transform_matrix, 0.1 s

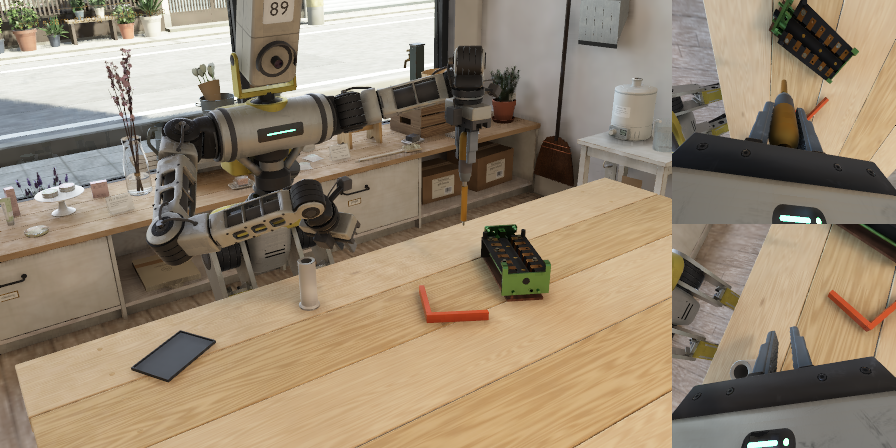R 384 13 153, -35 56 -75, 85 53 1, 18. L 411 313 304, 0 -1 -100, 100 -10 0, 30. Base. Camera 1512 -602 760, -81 43 -40, 48 87 -5
right matrix: -0.403 0.847 -0.346 0.384 0.635 0.531 0.560 0.013 0.658 0.006 -0.753 0.153; gripper: 0.018
left matrix: 0.100 0.995 -0.005 0.411 0.995 -0.100 -0.006 0.313 -0.006 -0.004 -1.000 0.304; gripper: 0.030
base: 0.000 0.000 0.000

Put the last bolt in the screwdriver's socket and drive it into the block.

right matrix: -0.451 0.847 -0.283 0.385 0.713 0.532 0.456 -0.041 0.537 0.004 -0.844 0.157
left matrix: 0.100 0.995 0.000 0.442 0.995 -0.100 -0.001 0.356 -0.001 0.000 -1.000 0.308; gripper: 0.020
